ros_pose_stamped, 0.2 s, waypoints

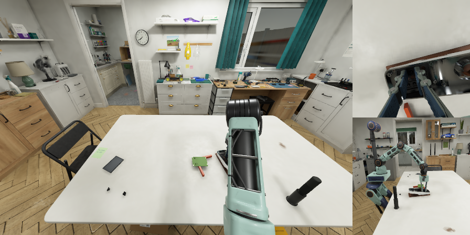R 568 -226 42, 0 0 -100, -98 -20 0, 20. Base. Head 1 33. Camera 9 136 725, 84 1 -54, 1 -100 0
pose: {position: {x: 0.5680, y: -0.2265, z: 0.0424}, orientation: {x: 0.774, y: -0.633, z: 0.002, w: 0.001}}
gripper: {position: 0.0198}
base: {forward: 0.0000, left: 0.0000, turn_left: 0.000}
head: {pan: 0.015, tilt: 0.574}

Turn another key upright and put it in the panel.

pose: {position: {x: 0.5680, y: -0.2265, z: 0.0574}, orientation: {x: 0.775, y: -0.632, z: 0.001, w: -0.006}}
gripper: {position: 0.0192}
base: {forward: 0.0000, left: -0.0005, turn_left: 0.000}
head: {pan: 0.015, tilt: 0.573}
